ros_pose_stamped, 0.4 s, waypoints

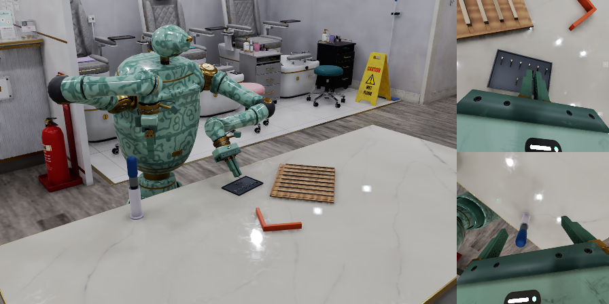R 465 -362 281, 0 0 -100, 76 -65 0, 110. L 477 36 58, 65 -5 -76, -1 -100 6, 6. Base. Camera 1573 -1184 816, -63 68 -38, 73 68 0
right_pose: {position: {x: 0.4650, y: -0.3617, z: 0.2811}, orientation: {x: -0.907, y: -0.421, z: 0.002, w: 0.002}}
right_gripper: {position: 0.1098}
left_pose: {position: {x: 0.4772, y: 0.0365, z: 0.0578}, orientation: {x: 0.938, y: 0.005, z: 0.346, w: 0.029}}
left_gripper: {position: 0.0061}
base: {forward: 0.0000, left: 0.0000, turn_left: 0.000}

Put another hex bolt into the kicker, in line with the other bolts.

right_pose: {position: {x: 0.4649, y: -0.3612, z: 0.2813}, orientation: {x: -0.907, y: -0.422, z: 0.002, w: -0.001}}
left_pose: {position: {x: 0.5056, y: 0.1224, z: 0.0657}, orientation: {x: 0.916, y: 0.219, z: 0.306, w: 0.140}}
left_gripper: {position: 0.0003}
